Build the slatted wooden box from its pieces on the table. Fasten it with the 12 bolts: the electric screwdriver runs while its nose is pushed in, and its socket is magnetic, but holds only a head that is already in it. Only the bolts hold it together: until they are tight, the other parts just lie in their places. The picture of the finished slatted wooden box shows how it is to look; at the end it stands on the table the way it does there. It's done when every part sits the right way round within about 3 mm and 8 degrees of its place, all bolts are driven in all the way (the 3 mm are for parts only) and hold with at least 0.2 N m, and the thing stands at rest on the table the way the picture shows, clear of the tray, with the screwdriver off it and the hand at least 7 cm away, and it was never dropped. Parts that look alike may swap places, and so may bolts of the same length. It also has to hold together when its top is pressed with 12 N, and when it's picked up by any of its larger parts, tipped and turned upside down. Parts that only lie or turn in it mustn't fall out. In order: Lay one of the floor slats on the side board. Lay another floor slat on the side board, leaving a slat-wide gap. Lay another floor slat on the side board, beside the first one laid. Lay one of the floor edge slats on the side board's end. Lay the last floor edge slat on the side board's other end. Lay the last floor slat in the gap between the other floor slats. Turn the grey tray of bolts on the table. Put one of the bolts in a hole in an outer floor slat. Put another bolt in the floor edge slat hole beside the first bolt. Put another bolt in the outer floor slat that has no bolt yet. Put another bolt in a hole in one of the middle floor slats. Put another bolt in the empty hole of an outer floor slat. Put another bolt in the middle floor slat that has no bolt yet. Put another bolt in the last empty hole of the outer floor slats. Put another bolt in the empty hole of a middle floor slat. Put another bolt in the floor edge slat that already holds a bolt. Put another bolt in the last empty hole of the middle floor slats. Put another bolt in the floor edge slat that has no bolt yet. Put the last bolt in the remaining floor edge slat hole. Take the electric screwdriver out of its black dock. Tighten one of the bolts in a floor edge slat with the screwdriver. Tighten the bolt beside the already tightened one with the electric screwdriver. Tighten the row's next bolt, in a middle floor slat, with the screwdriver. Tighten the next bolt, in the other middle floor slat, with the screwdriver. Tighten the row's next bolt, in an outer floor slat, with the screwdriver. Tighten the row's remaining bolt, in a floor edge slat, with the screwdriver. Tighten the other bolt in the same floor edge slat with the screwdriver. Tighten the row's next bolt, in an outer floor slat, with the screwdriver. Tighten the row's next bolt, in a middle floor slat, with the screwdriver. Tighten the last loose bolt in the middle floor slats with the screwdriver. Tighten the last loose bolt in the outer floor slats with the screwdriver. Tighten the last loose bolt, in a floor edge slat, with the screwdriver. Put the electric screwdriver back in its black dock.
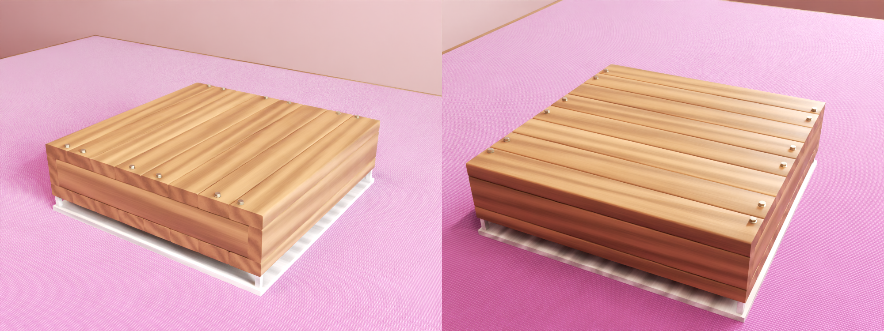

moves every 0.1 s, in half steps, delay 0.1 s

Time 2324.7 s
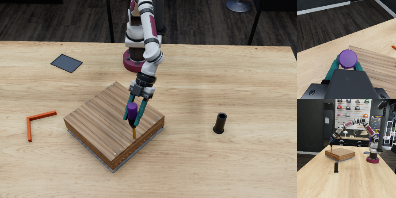C548 R481716414466578448416499554036

R500508500
hold
hold
hold
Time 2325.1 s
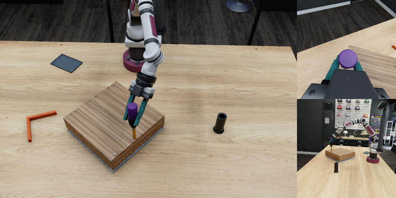C548 R481716414466578448416499554036

R500508500
hold
hold
R500508498
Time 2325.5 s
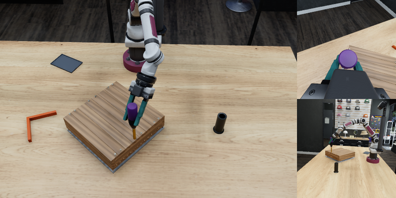C548 R481716414466578448416499554036

hold
R500508500
hold
hold
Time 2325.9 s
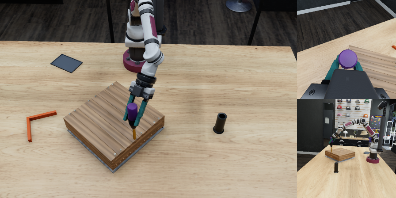C548 R481716414466578448416499554036

hold
R500508500
hold
hold
